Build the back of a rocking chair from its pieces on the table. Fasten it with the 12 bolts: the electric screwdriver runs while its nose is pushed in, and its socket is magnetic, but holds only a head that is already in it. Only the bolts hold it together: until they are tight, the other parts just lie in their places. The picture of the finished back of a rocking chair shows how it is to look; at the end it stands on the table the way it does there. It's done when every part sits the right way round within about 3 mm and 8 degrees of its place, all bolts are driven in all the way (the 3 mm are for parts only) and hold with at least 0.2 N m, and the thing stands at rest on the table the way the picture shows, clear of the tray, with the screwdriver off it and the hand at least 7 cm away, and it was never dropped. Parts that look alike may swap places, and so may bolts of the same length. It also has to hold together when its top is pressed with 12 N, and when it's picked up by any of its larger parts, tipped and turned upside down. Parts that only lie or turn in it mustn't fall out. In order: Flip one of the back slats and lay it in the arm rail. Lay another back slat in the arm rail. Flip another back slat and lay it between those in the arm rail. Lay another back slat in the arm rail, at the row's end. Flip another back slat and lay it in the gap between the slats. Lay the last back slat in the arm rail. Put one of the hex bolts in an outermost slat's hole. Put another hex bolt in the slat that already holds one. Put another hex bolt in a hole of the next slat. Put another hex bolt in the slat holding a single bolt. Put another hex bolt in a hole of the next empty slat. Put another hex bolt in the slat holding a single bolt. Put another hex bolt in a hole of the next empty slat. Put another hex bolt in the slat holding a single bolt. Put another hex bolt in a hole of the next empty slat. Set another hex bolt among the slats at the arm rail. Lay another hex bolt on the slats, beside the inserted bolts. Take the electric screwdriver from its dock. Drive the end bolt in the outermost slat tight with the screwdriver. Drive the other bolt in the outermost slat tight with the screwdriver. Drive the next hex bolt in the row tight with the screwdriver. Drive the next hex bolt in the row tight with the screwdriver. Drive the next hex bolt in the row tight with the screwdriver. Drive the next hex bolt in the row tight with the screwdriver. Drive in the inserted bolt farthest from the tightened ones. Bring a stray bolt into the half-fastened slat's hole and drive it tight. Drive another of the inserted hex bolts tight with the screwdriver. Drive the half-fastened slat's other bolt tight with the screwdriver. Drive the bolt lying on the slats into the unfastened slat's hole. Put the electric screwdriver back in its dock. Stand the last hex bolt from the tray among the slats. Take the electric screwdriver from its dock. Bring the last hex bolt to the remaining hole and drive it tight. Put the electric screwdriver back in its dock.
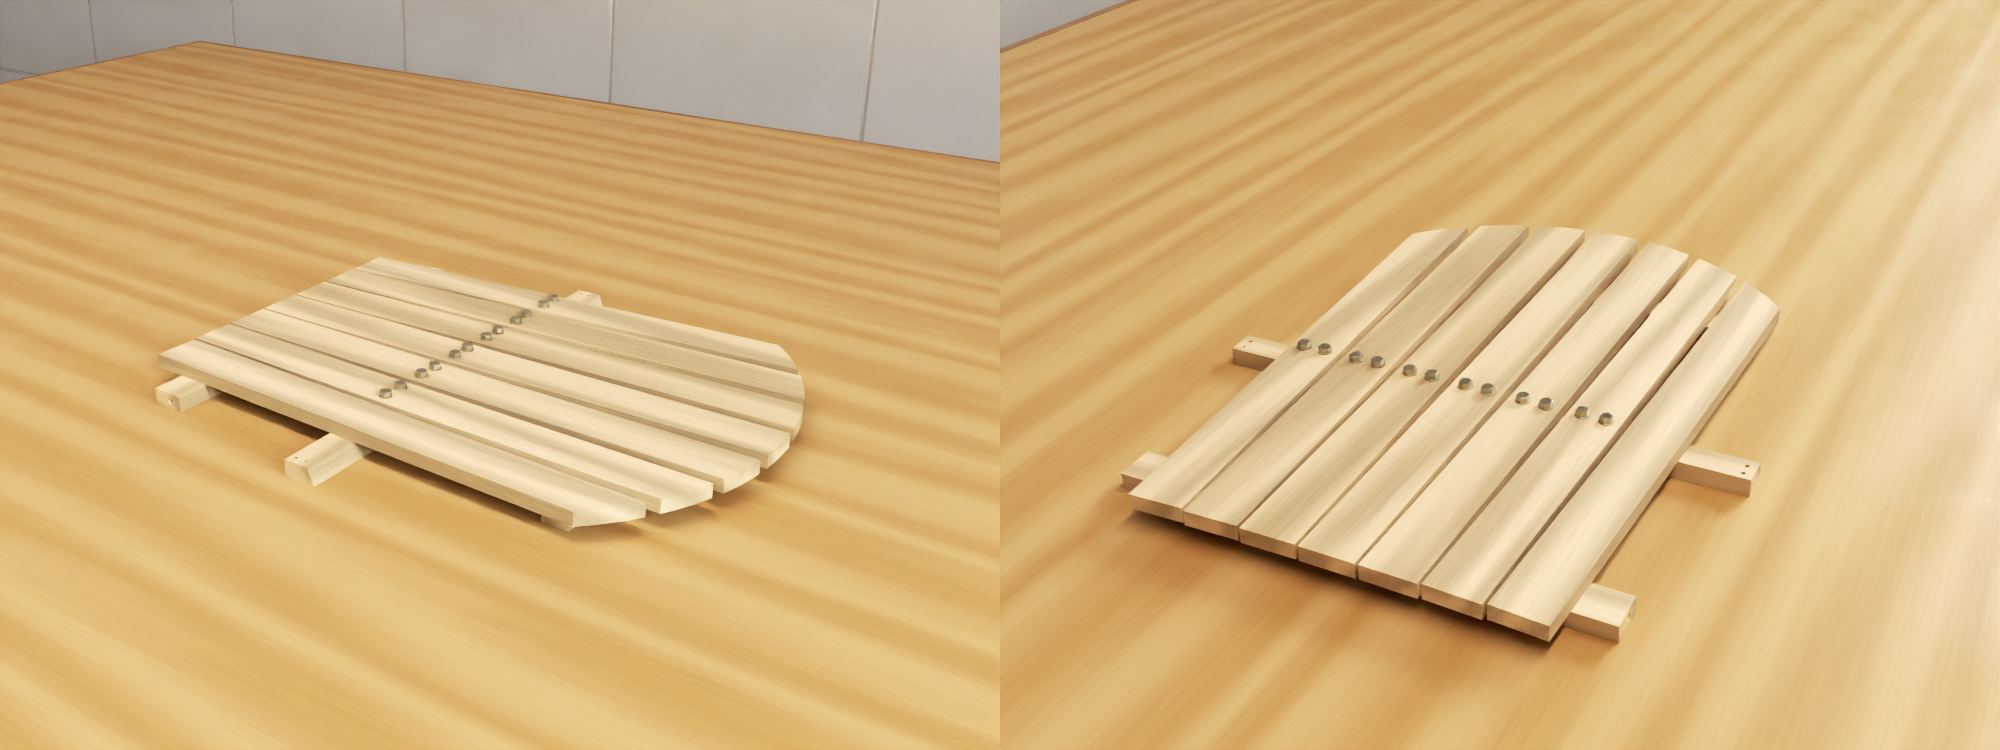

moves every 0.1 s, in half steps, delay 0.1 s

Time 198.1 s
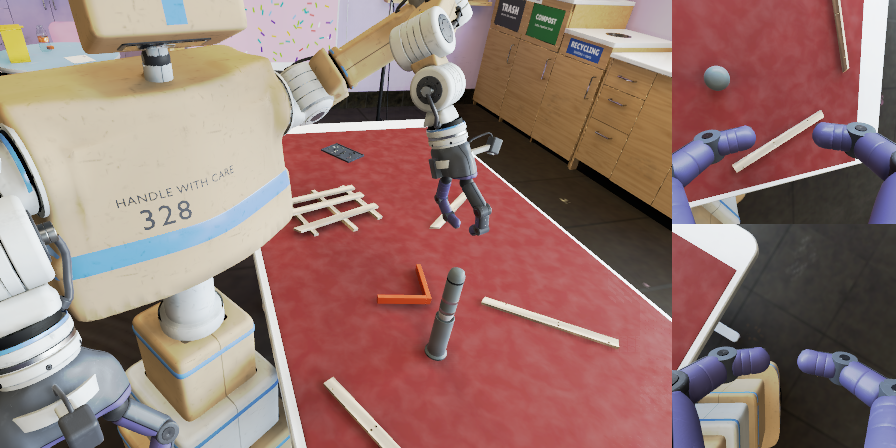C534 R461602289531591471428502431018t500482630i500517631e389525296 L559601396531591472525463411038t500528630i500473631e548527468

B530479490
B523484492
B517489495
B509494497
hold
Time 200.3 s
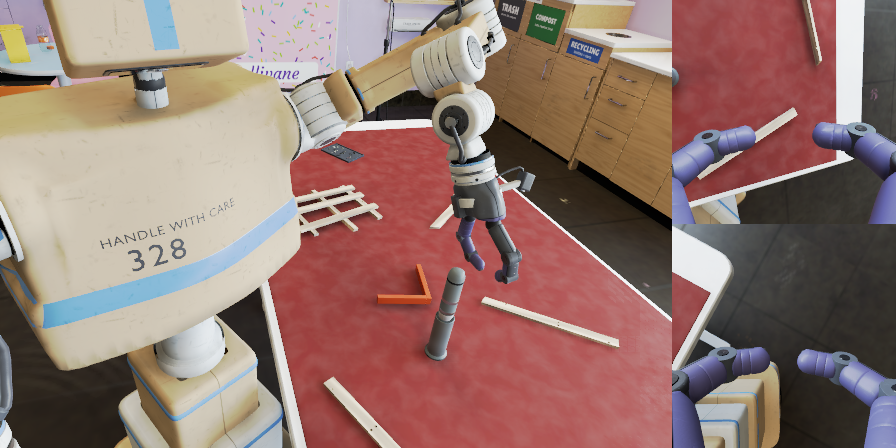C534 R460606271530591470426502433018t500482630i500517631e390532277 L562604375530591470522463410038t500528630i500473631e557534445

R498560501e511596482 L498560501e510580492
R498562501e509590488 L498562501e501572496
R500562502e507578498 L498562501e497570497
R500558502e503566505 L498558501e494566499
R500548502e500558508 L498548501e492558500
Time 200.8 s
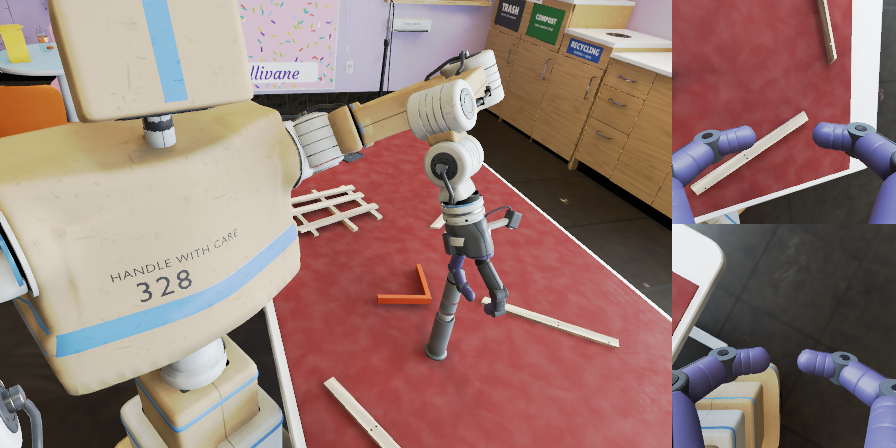C534 R460622271530591470426503433018t500482630i500517631e392555272 L562621375530591470522463410038t500528630i500473631e561554444

R497534503e497546512 L498536501e489546501
R497522503e497532512 L498522501e487532503
Le489516501
hold
hold
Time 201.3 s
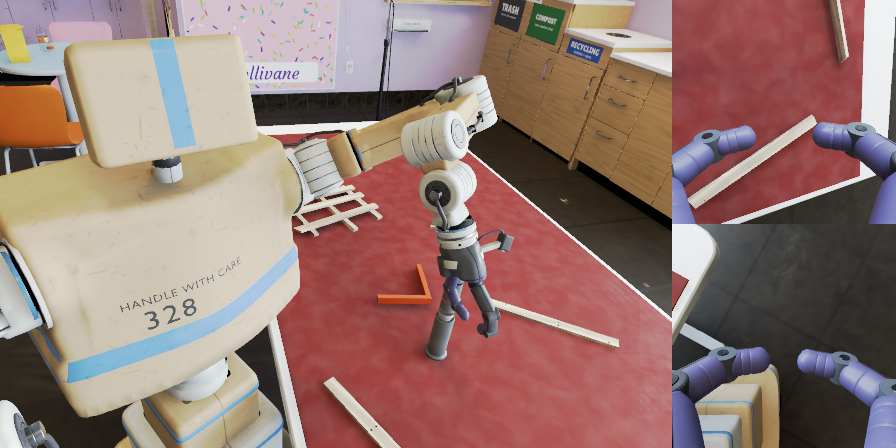C534 R460631271530590470426502433018t500482630i500517631e392564272 L562630375530591470522463410038t500528630i500473631e560563444

hold
hold
hold
hold
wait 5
L500500502499496504500
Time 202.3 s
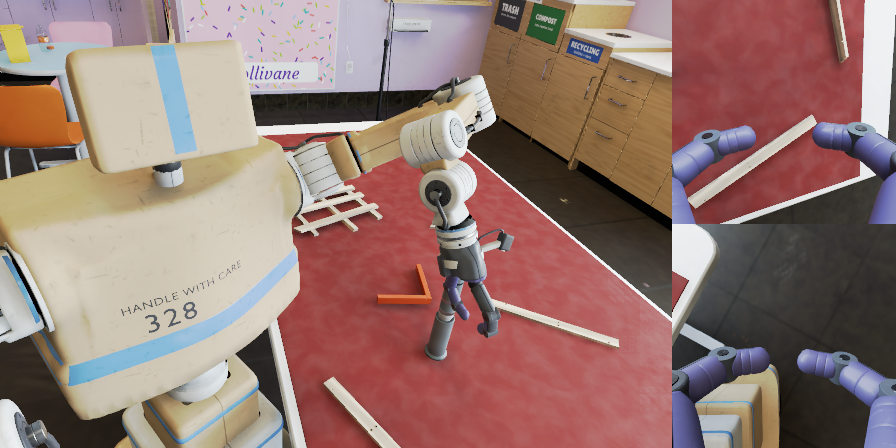C534 R460631271530591470426502433018t500482630i500517631e392565272 L562630375530591471522463410038t500528630i500473631e560563444

L504504501498488508500e498496501
L513512499498476516500e494490500
L524518496495462528500e494490500
L538528495493448535500e496494499
L552538497494436540500e504508491
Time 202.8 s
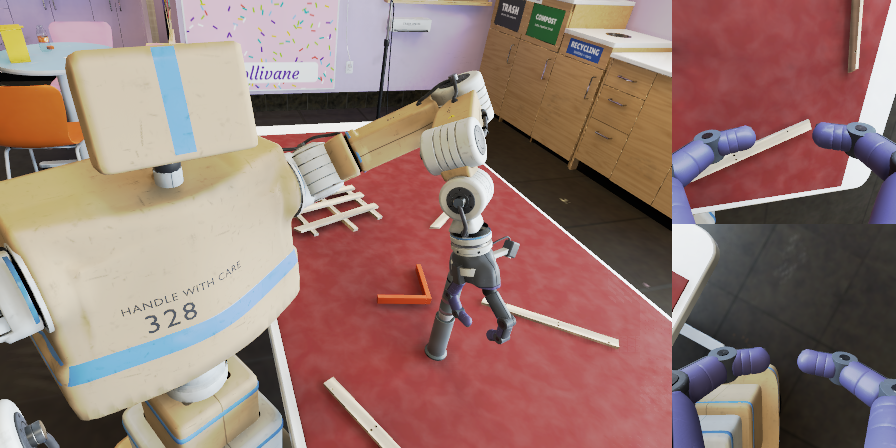C534 R460631271530590470426502433018t500482630i500517631e392565272 L566633374522594474547467418038t500528630i500473631e559562445

L564544500494430540500
L573548506493426537500
L580552518493426535500
L581554529495428530500
L581552539496430524500
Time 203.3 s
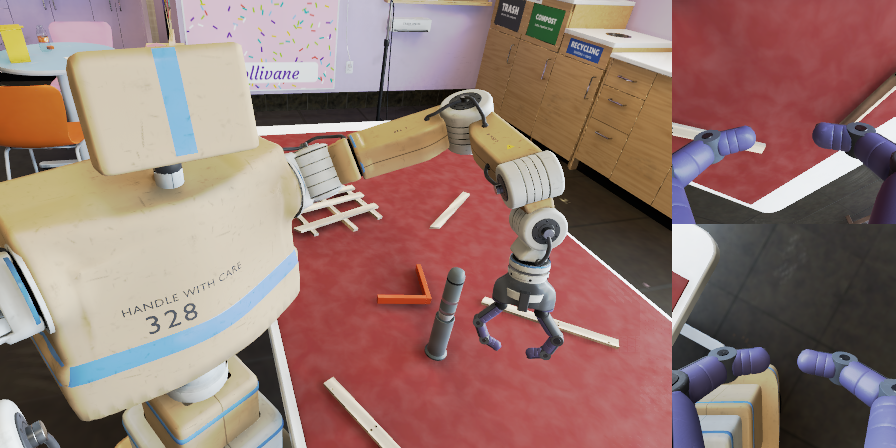C534 R460631271530590470426502433018t500482630i500517631e392565272 L585647376502597477594490468038t500528630i500473631e563569442

L579552545497434520500
L577552553498438514500
L574548560499440510500
L570542565500444508500
L571536570501446504500
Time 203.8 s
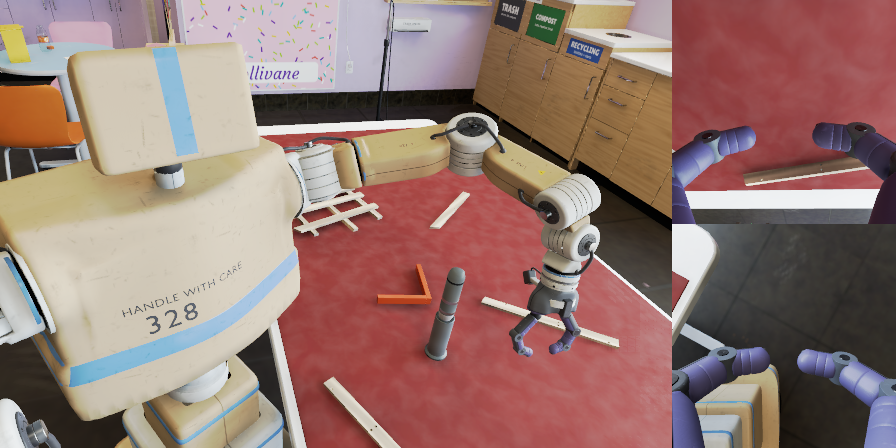C534 R460631271530591470426502433018t500482630i500517631e392565272 L606661389500597476596506526038t500528630i500473631e566580443

L568534573501448502500
L563530578502450500500
L556526582502454499500
L554524588505454497500
L551520591505456495500
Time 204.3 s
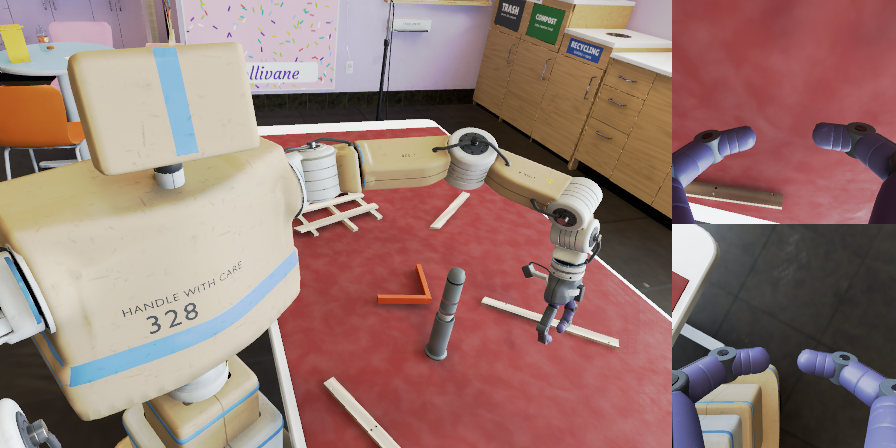C534 R460631271530591470426502433018t500482630i500517631e392565272 L624670410508598479575508566038t500528630i500473631e567588444

L549514591504458493500
L543508589504460491500
L534502579504466491500
L524498560504474493500
L516496541503482495500
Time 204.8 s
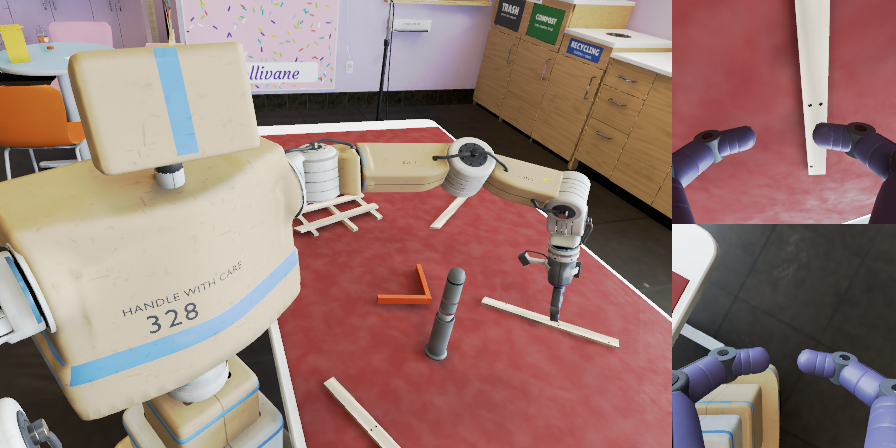C534 R460631271530591470426502433018t500482630i500517631e392565272 L636673433519597487548502588038t500528630i500473631e568594446

L509498523503490497500
hold
hold
hold
hold
hold
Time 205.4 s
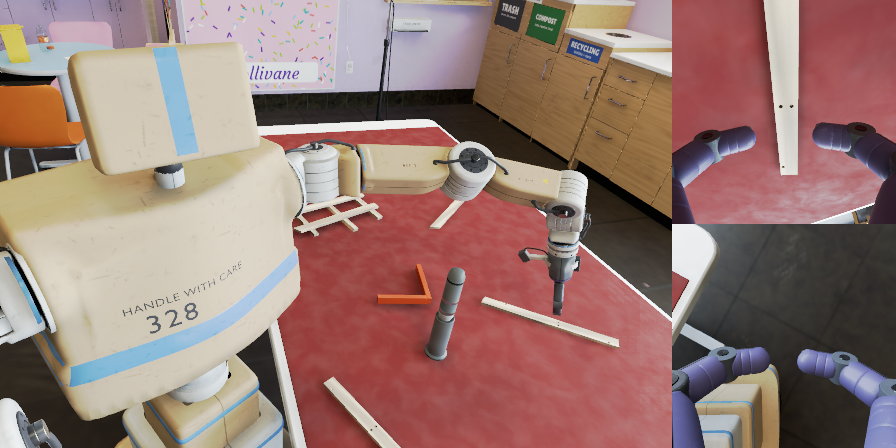C534 R460631271530591470426502433018t500482630i500517631e392565272 L639674437522597490542500591038t500528630i500473631e568595445

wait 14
L496504501
L496516501
L493534502
L493548504502498500500
L492550506
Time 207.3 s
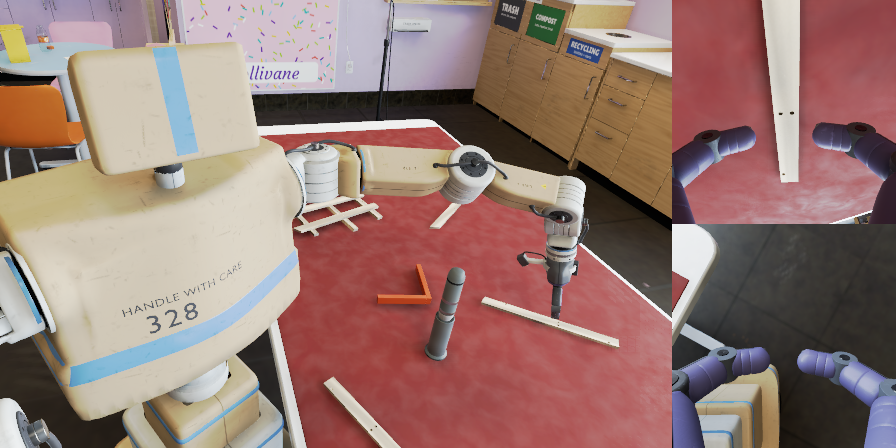C534 R460631271530591470426502433018t500482630i500517631e392565272 L639678437521597490542500591038t500528630i500473631e568598444

L495542503
L496528501
L496516501
hold
L496498501
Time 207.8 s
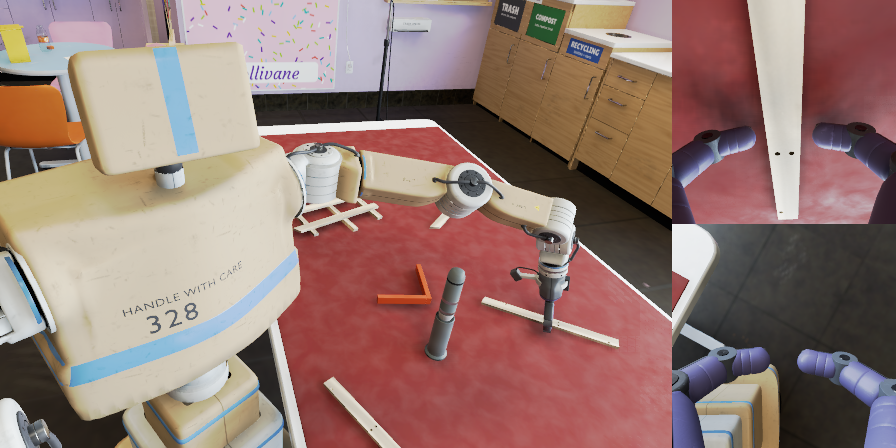C534 R460631271530591470426502433018t500482630i500517631e392565272 L638688438521597491541499591038t500528630i500473631e568605442

hold
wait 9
Lt500494500i500505500
Lt500493500
Li500505500
Li500505500
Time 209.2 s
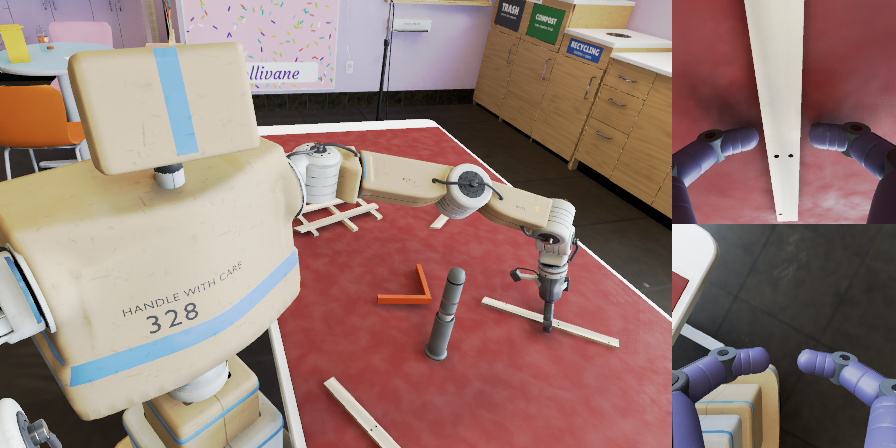C534 R460631271530591470426502433018t500482630i500517631e392565272 L638689438521597491541499591034t500525630i500475631e568605442

Li500505500
Lt500499500i500505500
Lt500498500i500505500
Lt500496500i500499500
Lt500499500i500499500
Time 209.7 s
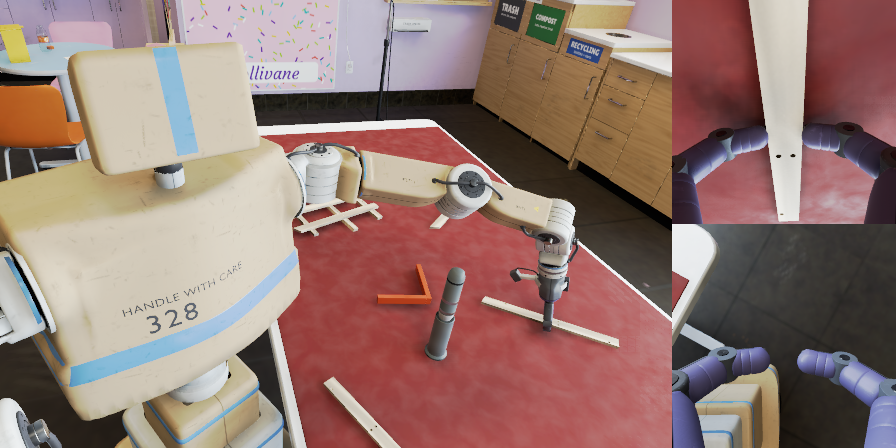C534 R460631271530591470426502433018t500482630i500517631e392565272 L638689438521597491541499591021t500519631i500482631e568605442

Lt500499498i500505497
Lt500499498i500508497
hold
Lt500498499i500505499
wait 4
L496494501
L496484501
L496470499t500497499i500506498
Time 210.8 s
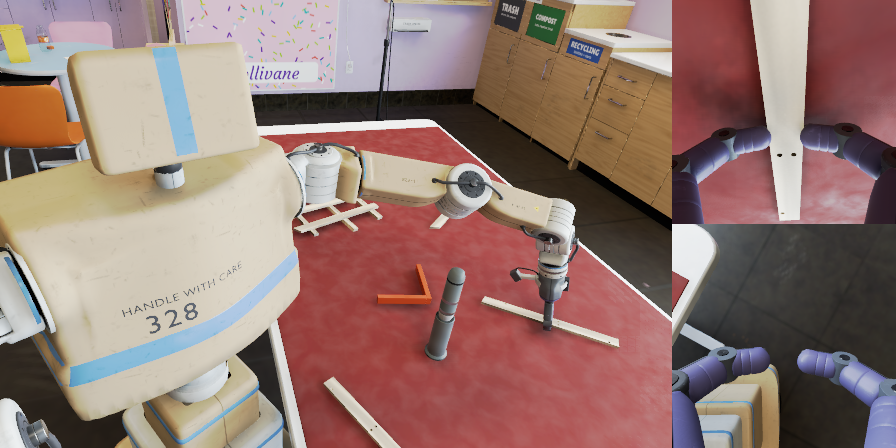C534 R460631271530591470426502433018t500482630i500517631e392565272 L638688438521597491541499591019t500519629i500484630e568605442

L494454499t500496498i500507497
L494436499t500495498
L492428500t500494498i500508496
L492438500i500509496
L491460502t500493497i500510495
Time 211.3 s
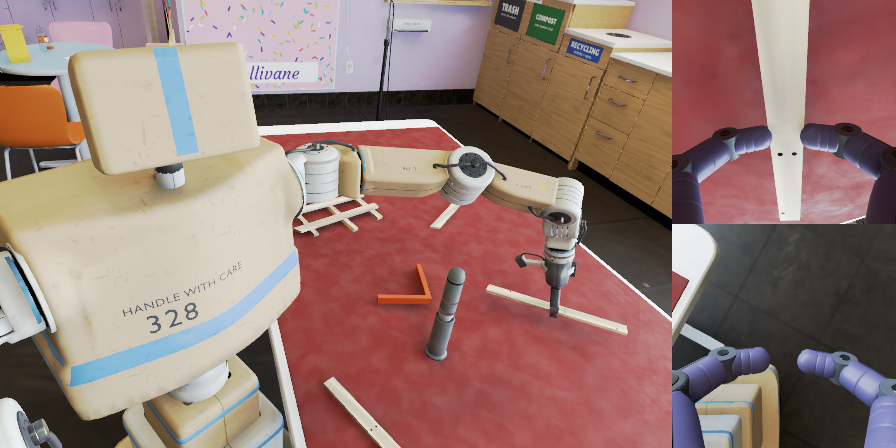C534 R460631271530591470426502433018t500482630i500517631e392565272 L638676438522597491541499591019t500519630i500484631e568597445

L494480500t500492496i500511494
L494492500i500512494
Lt500491495i500513493
hold
hold
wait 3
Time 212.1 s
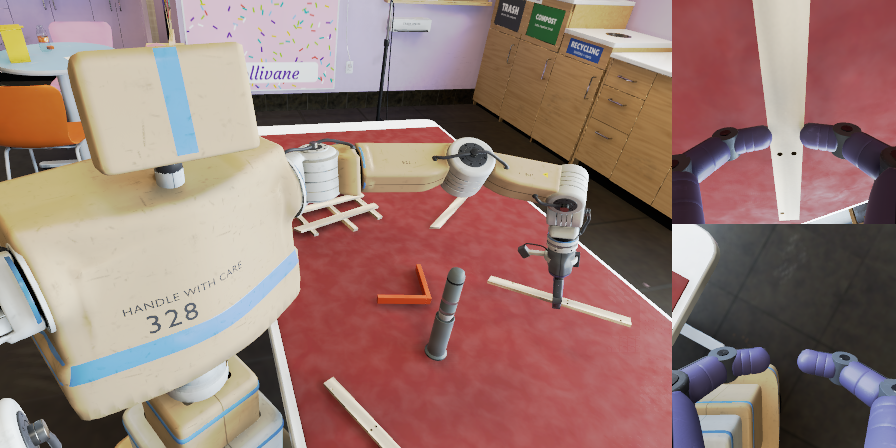C534 R460631271530591470426502433018t500482630i500517631e392565272 L638671438521597491541499591018t500519631i500484631e568594446

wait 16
B497502504
B489508514
B477517529
B466524542
B459528550
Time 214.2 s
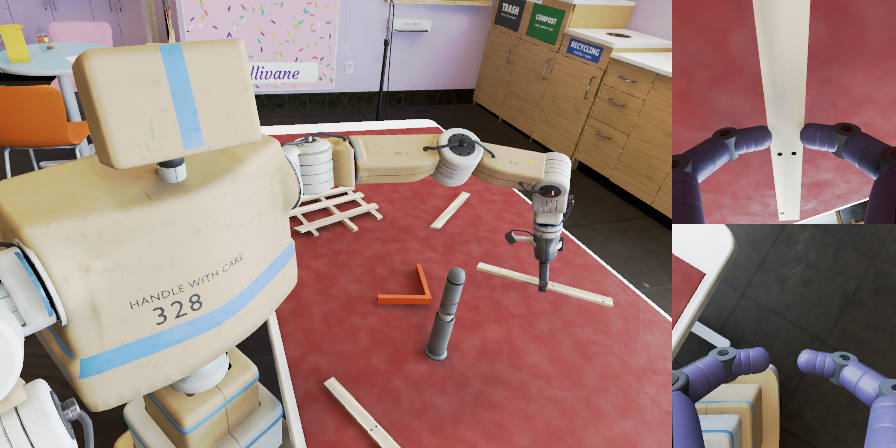C534 R466632280532591472430503429018t500482630i500517631e396565277 L633671458522597493536499593018t500519631i500484631e564594458

B456530554
B458529552
B463526547
B473519534
B484511520
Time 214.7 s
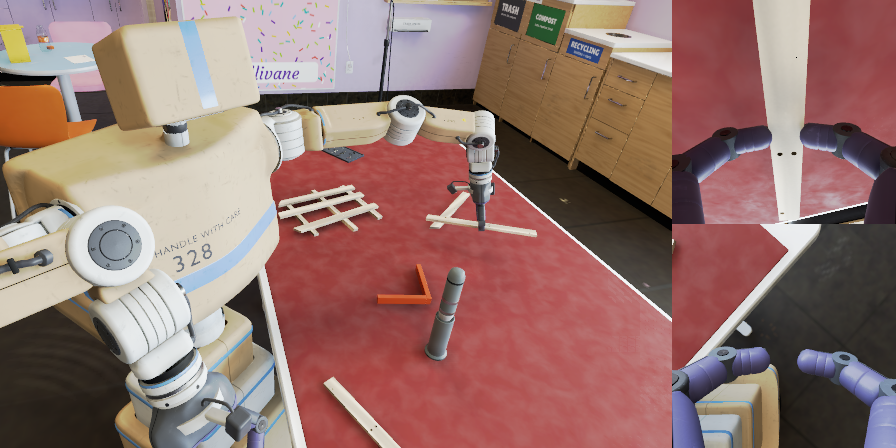C534 R480631313536590477444502417018t500482630i500517631e412565295 L613671517523597496519500598018t500519631i500484631e544594504

B492507511
B491511514
B484520525
B477528536
B471535545
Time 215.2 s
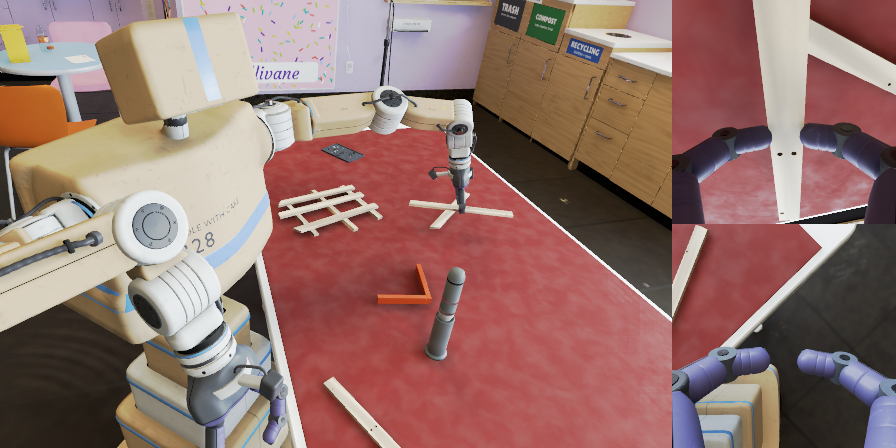C534 R486632325538591481450503413018t500482630i500517631e419565304 L603671539523597499511499599018t500519631i500484631e535594522

B469538549
B467539551
B470536547
B475530539
Li500513494 B483522528
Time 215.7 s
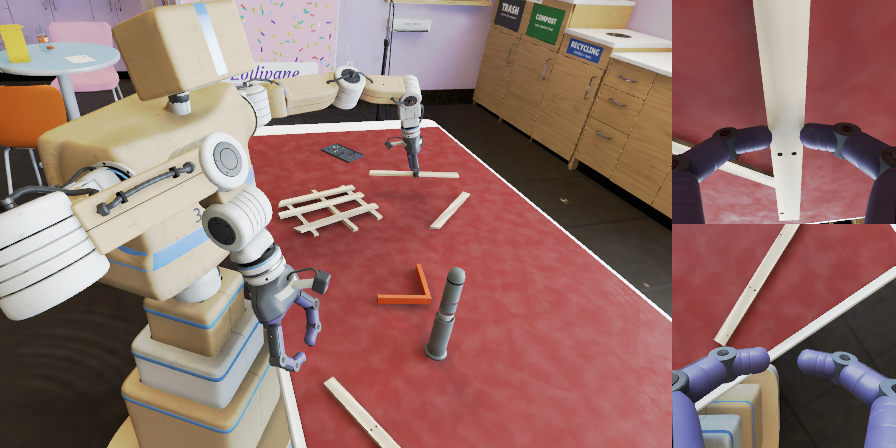C534 R497631362541590487466502406018t500482630i500517631e435565328 L575671593523597502494500600018t500519631i500484631e512594563

B491512515
B495508509
Li500513493 B493515516
B489526529
B485536539
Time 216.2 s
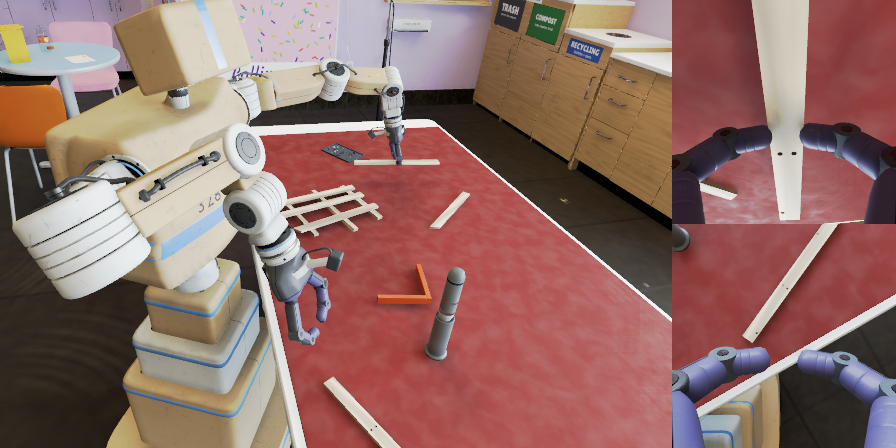C534 R501632375541591491472503404018t500482630i500517631e441565339 L563670611523597504487499599018t500519630i500484631e501594579

B481543547
B479546550
B480544549
B482539544
B486532535
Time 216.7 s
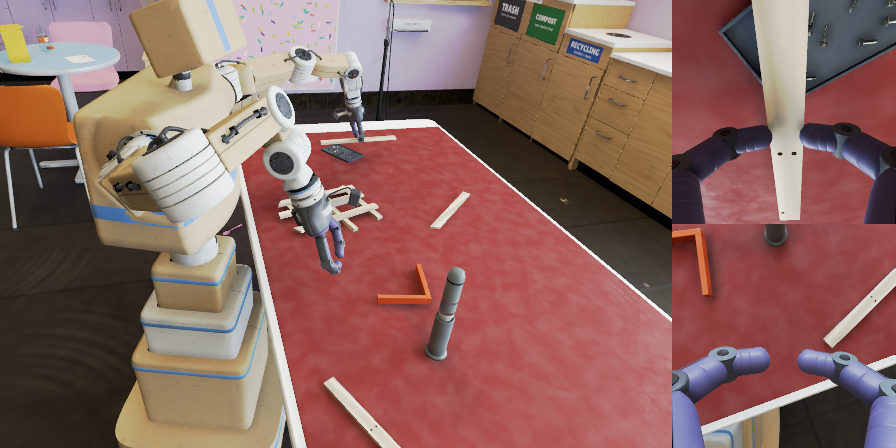C534 R510631416542591497489502401018t500482630i500517631e457565368 L530672659522597507470500595018t500519630i500484631e476594614

B491522523
B496509510
hold
hold
hold
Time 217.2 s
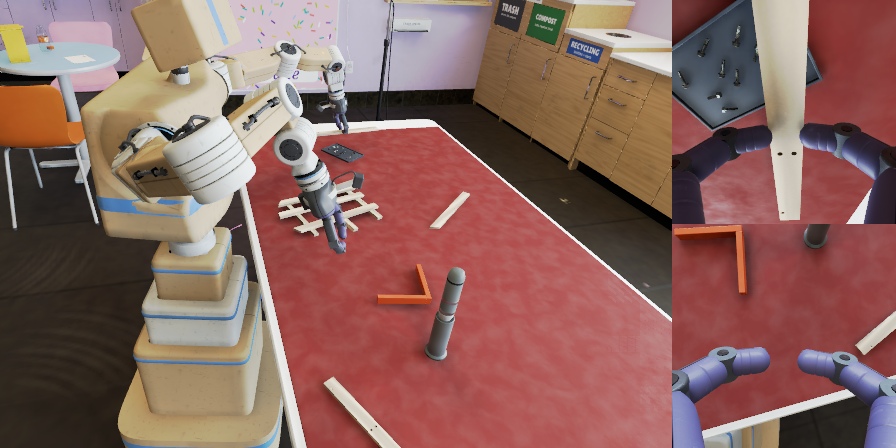C534 R511631428542591500495502400018t500482630i500517631e462566381 L518671672521597509465499594018t500519630i500484631e463593628

hold
hold
hold
hold
hold
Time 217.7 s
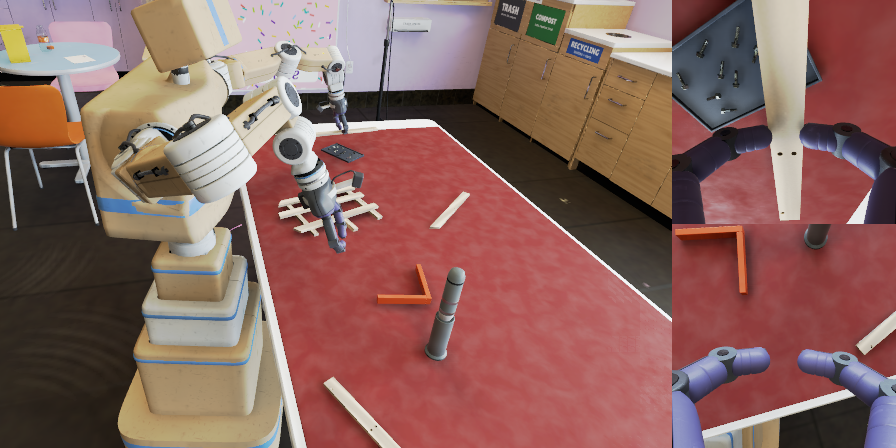C534 R511631429543591500495502400018t500482630i500517631e462565381 L518671672521597509465499594018t500519630i500484631e463594628

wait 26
Li500514492
hold
hold
hold
hold
hold
hold
hold
hold
hold
hold
hold
hold
hold
R498500501502500500500 L496496493500502500500t500491496
R497504514508498502500e498498500 L496496483501508502500
R497510530516494504500t500498500i500502500e496496499 L498494467503520503500
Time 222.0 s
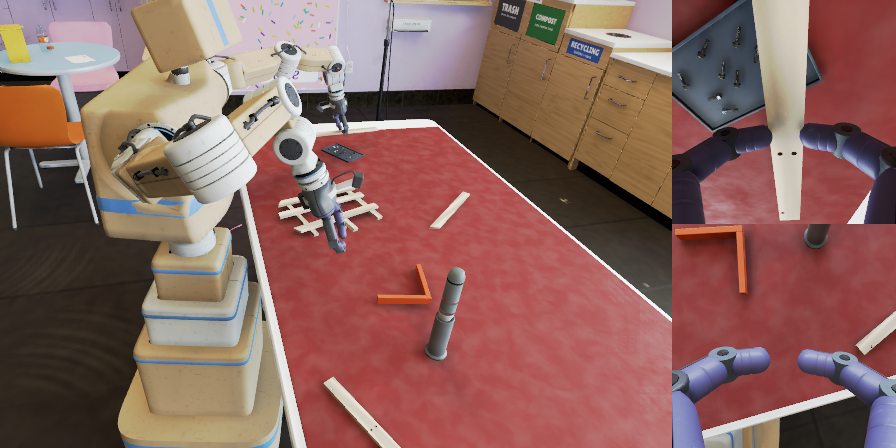C534 R511631429542591500495502400018t500482630i500517631e462565381 L518671672521597509465499594018t500519631i500484631e463594628

R499518551525490506500e499502498 L497492448503532505500t500491495
R501524570533488508500t500496500i500505500 L495492431504542507500
R502530583540486512500 L496492418504552509500
R501536593546484514500t500495500i500505500 L496490410503558511500
R501536595546482514500 L496492410503558511500
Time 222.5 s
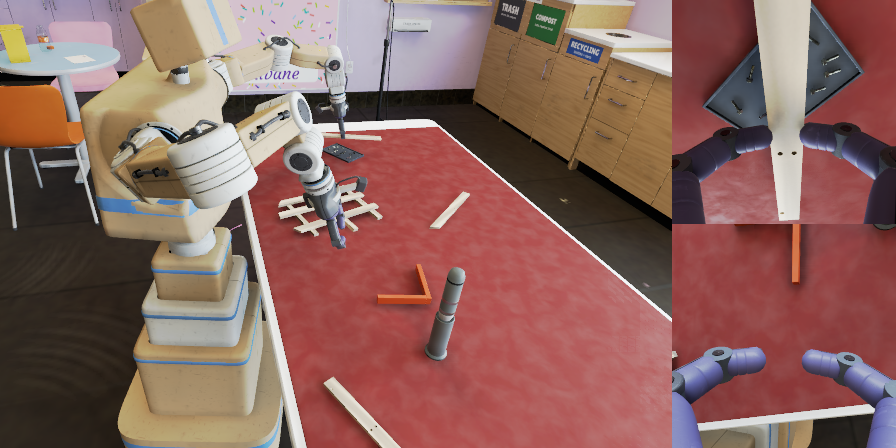C534 R511637446534591525502526403026t500479630i500521631e463568380 L518670658518598506497495600018t500519631i500484631e456590633

R500534597547482512500t500495500i500504500e527558501 L496492410502558509500
R502534599548482512500t500497500i500503500 L498492411500558508500
R499538601548482514500i500503500 L498492409500560508500
R500538599548482514500t500499500 L499492407500560508500
R502538599548482514500 L497492406498560508500
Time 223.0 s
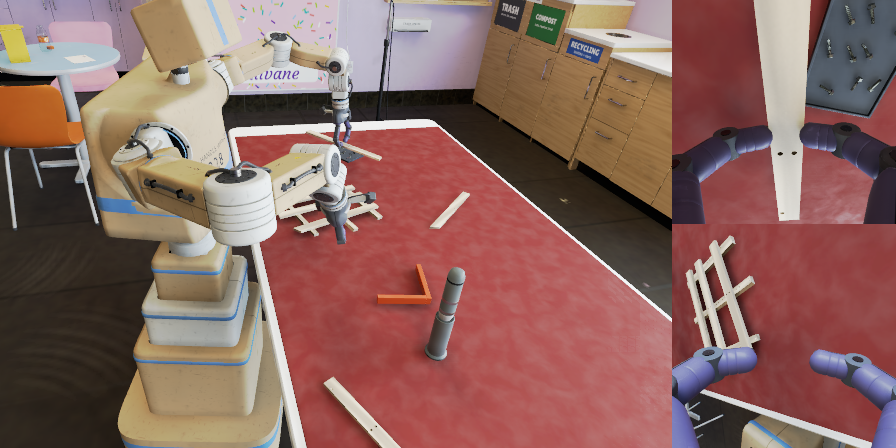C534 R512647473516576563510562422036t500473630i500526631e471584382 L518669634512599501549494587018t500519631i500484631e457586631

R502536599548484514500 L498490409496558507500
R500536599546484516500 L498492411497558505500e532484471
R500538599546482516500 L496494408497560505500
R501540595546482514500 L496494408497560503500
R501536587542484513500 L497494406495560503500
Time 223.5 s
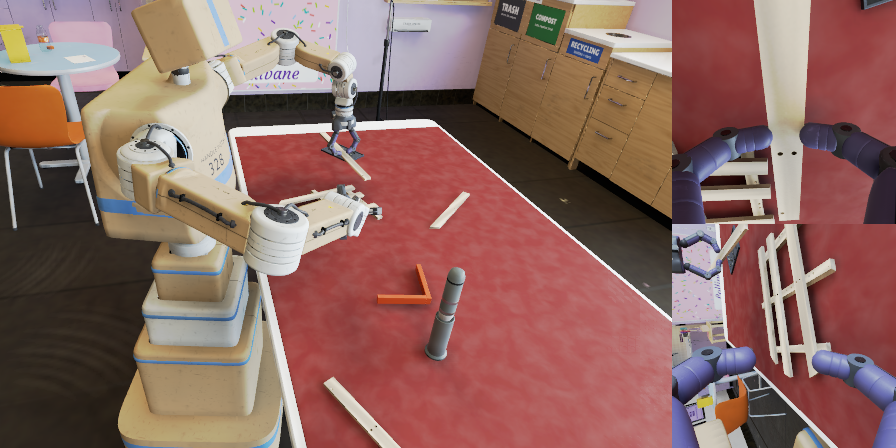C534 R512657500494546589509589455038t500473630i500527631e482606395 L518668610505600495587498548018t500519631i500484631e464583626

R500528572534488511500 L496494408493558502500
R497520551523492508500 L494492408493558502500
R495510530513496505500 L496490410493558502500
R495502511508500502500 L497492406492558500500
L499492407490558499500
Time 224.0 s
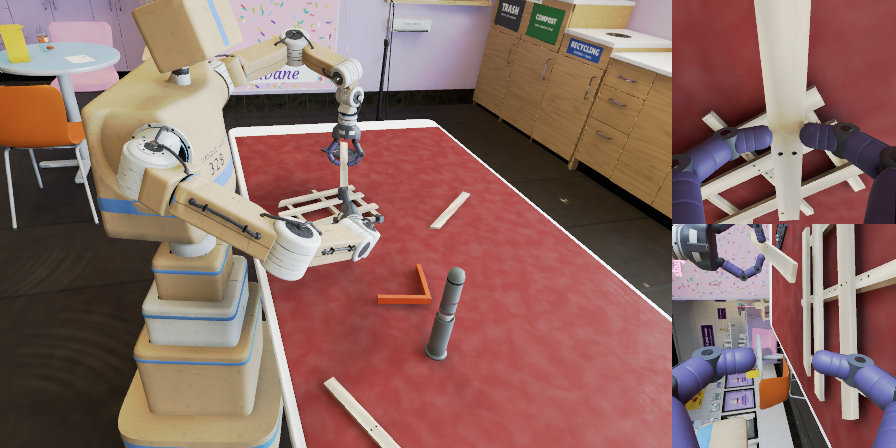C534 R512663517481520596503598480038t500473630i500527631e485623412 L517667585498599490600502495018t500519631i500484631e472581616

L498490409490558499500e535488443
L500490409490558499500i500513493
R498498500 L498492409488558497500
L496494410488558497500
L496492408486558497500
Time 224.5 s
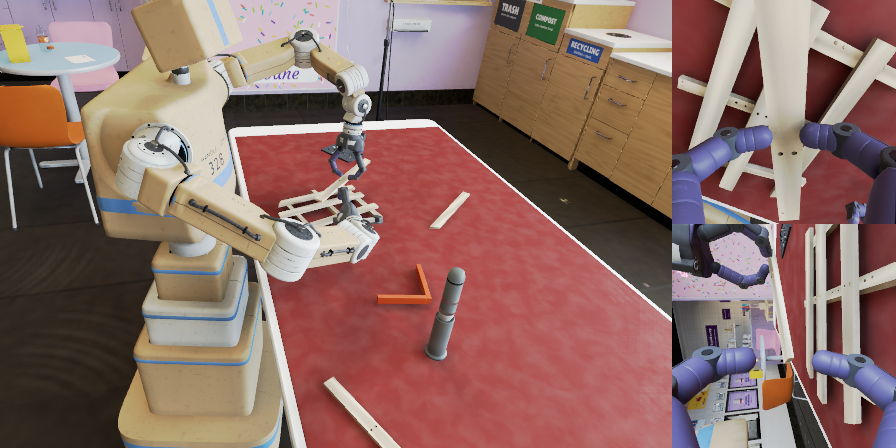C534 R512663518481519596503598482038t500473630i500527631e484624413 L517666561491598484583498444018t500519631i500484631e481578603

L498492409487556495500
L498494411485556494500
L498496417485554494500
L498494425487550495500
L498494435489542495500
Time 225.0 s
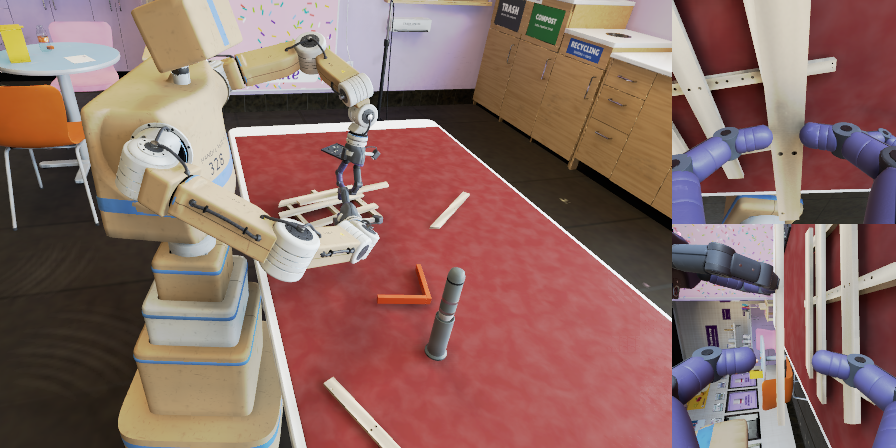C534 R512663518481519596503598482038t500473630i500527631e484624413 L517665537485596479543487411018t500519631i500484631e486578586

L497494454491528496500
L496496474495516497500
L496496491
hold
hold
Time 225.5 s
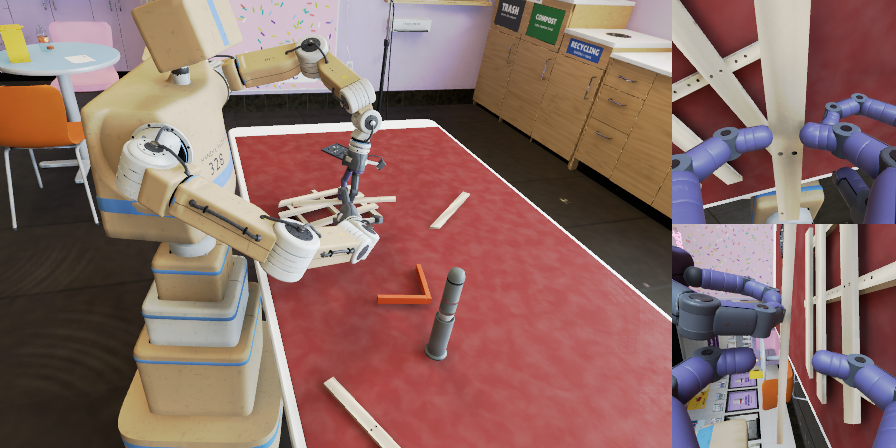C534 R512663517481519596503598482038t500473630i500527631e484624413 L517664526482596477520481404018t500519631i500484631e488578577

hold
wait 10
Lt500491494
hold
hold
hold
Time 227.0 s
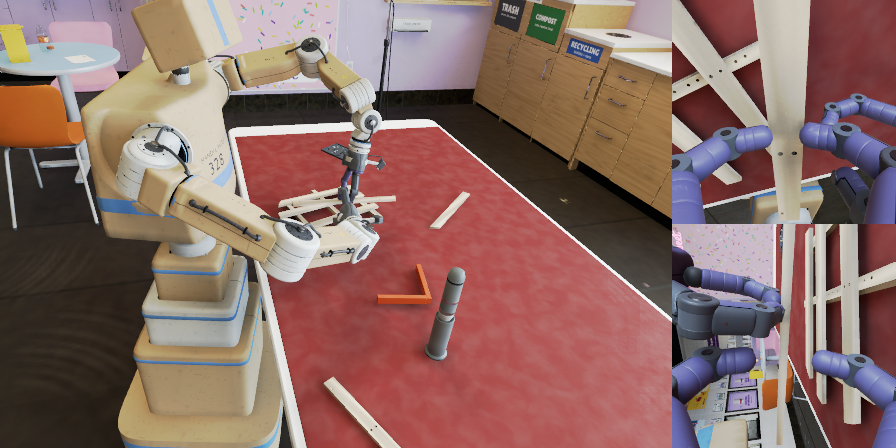C534 R512663517481519596503598482038t500473630i500527631e484624413 L517664526482596477521480404018t500519631i500484631e488578577

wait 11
Rt500501500i500499500
R495500513
R488504530500498500500t500503500i500498500
R486506538t500505500i500495500
R489506536i500495500
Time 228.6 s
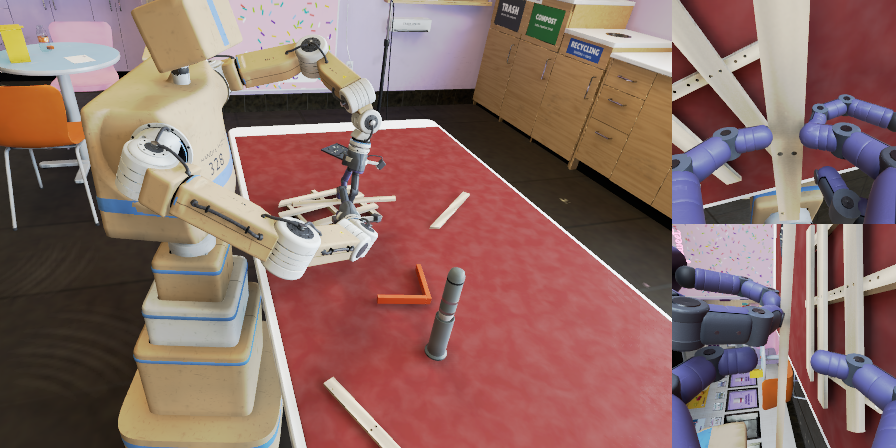C534 R511664521480518596503598482035t500475630i500526631e485625415 L517664526482596477521480404018t500519631i500484631e488578577

R492502523t500499500i500499500
R494498509t500501499i500495498
Rt500506497i500489495
Rt500510495i500484492
Rt500500501i500502501
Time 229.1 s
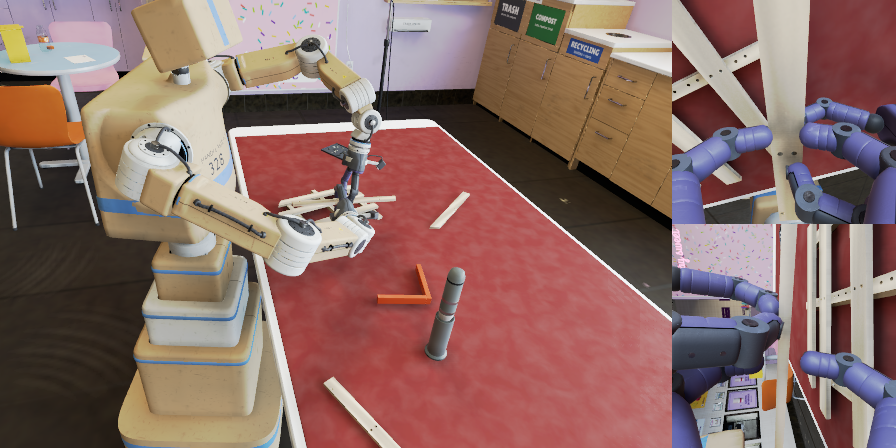C534 R510665525480519596503598482019t500480628i500516628e485626419 L517664526482596477521480404018t500519631i500484631e488578577

Ri500508504
Ri500510505
hold
hold
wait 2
Rt500505500i500497500
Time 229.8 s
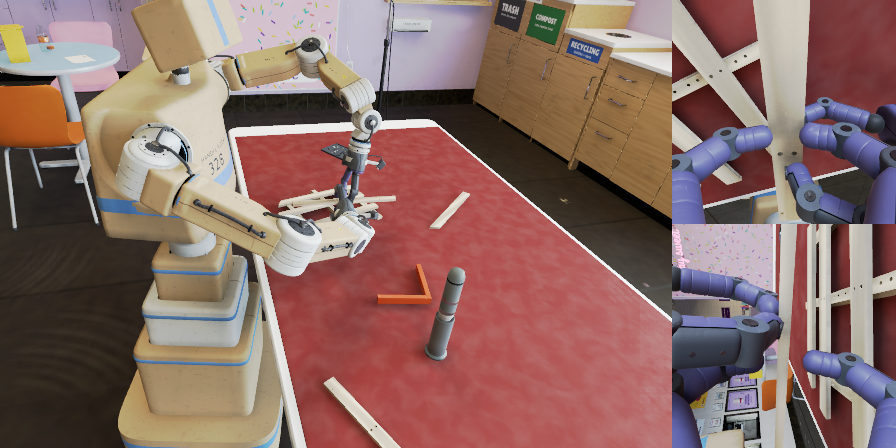C534 R510665525480519596503598482026t500478630i500521630e485626419 L517664526482596477521480404018t500519631i500484631e488578577

Rt500506500i500495500
hold
Rt500503500i500495500
Rt500502500i500495500
Rt500502500
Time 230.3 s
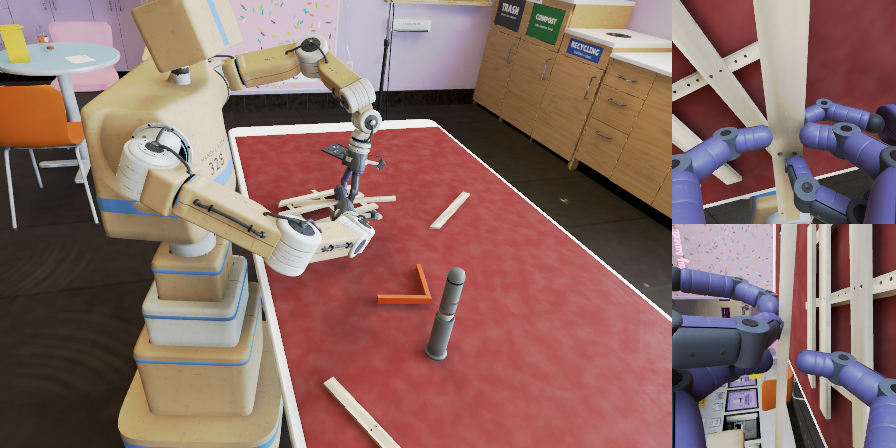C534 R510665525480519596503598482014t500484630i500515630e485626419 L517664526482596477521480404018t500519631i500484631e488578577

Rt500503500i500495500
Rt500503500i500495500
Rt500504500
Rt500504500i500495500
Rt500500499i500498499
Rt500503497i500493495
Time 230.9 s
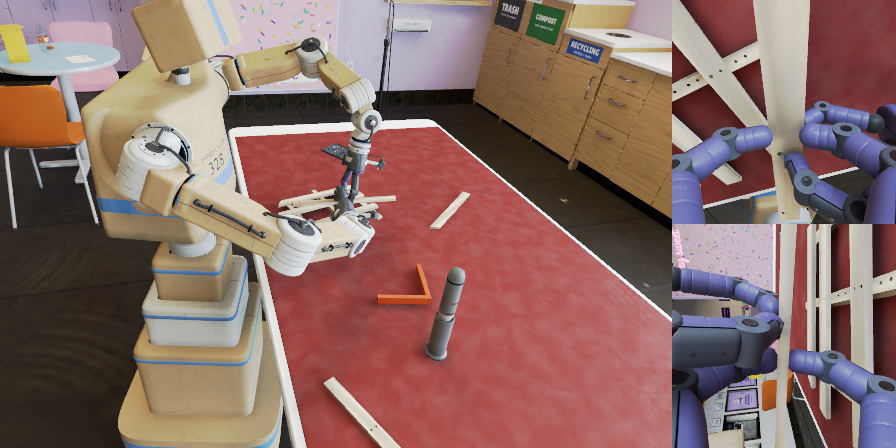C534 R510665525480519596503598482004t500489630i500509631e485626419 L517664526482596477521480404018t500519631i500484631e488578577

Rt500507494i500487491
Rt500509494i500486490
Ri500487492
Rt500509495i500486492
hold
hold
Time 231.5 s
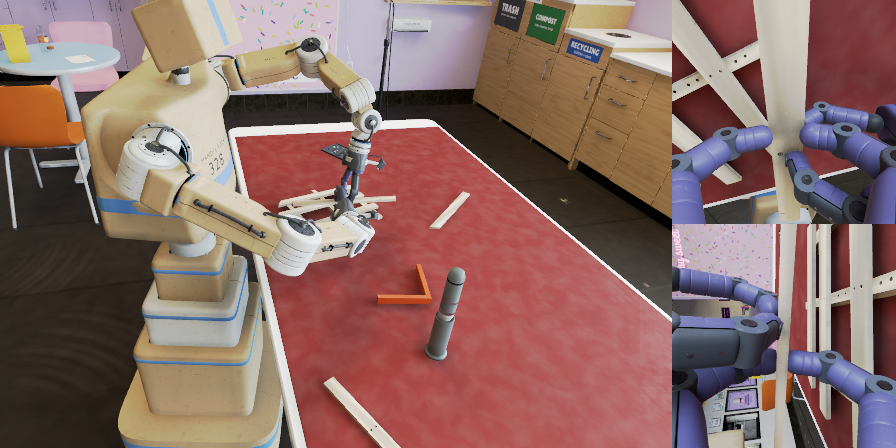C534 R510665525480519596503598482002t500489629i500508630e485626419 L517664526482596477521481404018t500519631i500484631e488578577

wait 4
Lt500493496i500509495
Lt500498499i500503499
Lt500501500i500499500
Lt500504500i500496500
Ri500485491 Lt500506500i500493500
Lt500509500i500488500
Lt500506500i500491500
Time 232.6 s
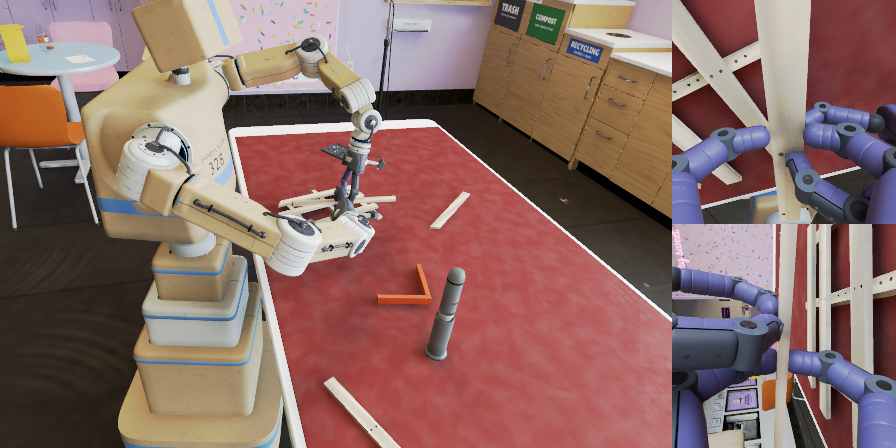C534 R510665525480519596503598482002t500489629i500508630e485626419 L517664526482596477521480404024t500522631i500482631e488578577

hold
Lt500500499
hold
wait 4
L498496500
L500488502
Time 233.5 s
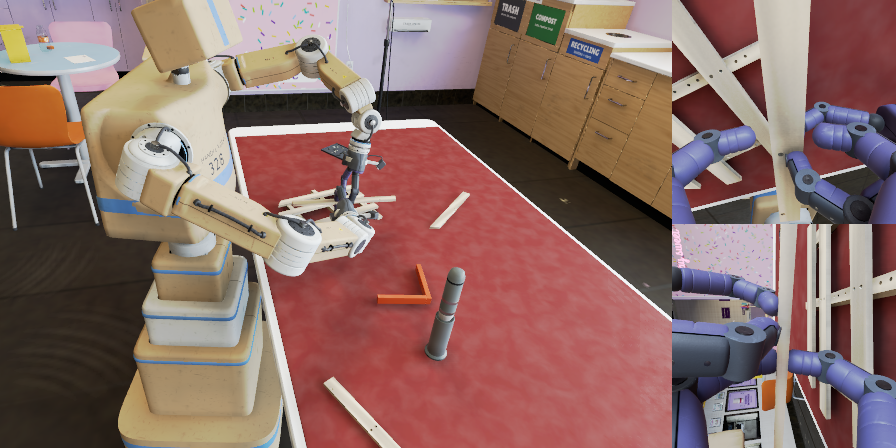C534 R510665525480519596503598482002t500489629i500508630e485626419 L517664526482596477521480404038t500528630i500473631e488578577

L499478506
L497470514
R498494500500500502500 L490466524501500496500
R498484500498502510500 L474472537502500492500
R498472501495504519500 L457484547503498488500
